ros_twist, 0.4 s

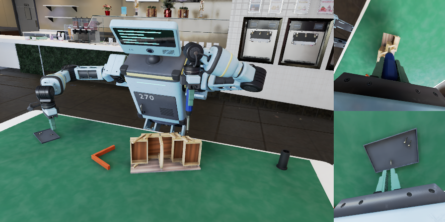R 410 -497 814, -2 3 -100, -51 -86 -1, 9. L 402 269 1073, 0 1 -100, 91 42 0, 28. Base. Camera 1278 437 1386, -89 -27 -38, -31 95 3

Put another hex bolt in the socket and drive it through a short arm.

right_twist: {linear: {x: 0.002, y: -0.015, z: -0.024}, angular: {x: -0.03, y: -0.03, z: 0.13}}
right_gripper: {position: 0.010}
left_twist: {linear: {x: 0.000, y: 0.000, z: 0.000}, angular: {x: 0.00, y: 0.00, z: 0.00}}
left_gripper: {position: 0.000}
cmd_vel: {linear: {x: 0.000, y: 0.000}, angular: {z: 0.000}}
